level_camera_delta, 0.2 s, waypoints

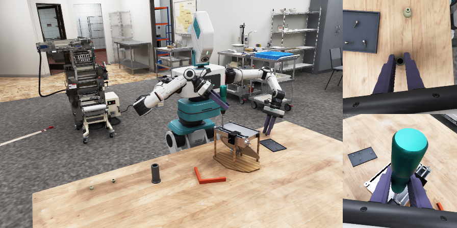R 270 456 1345, 73 63 -24, -31 0 -95, 30. L 590 743 1612, -32 93 -20, -53 0 85, 19. Base. Camera 768, -2 34 94, 100 5 0

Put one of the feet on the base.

R499502500500500500470 L500500500500500500481 B500500500
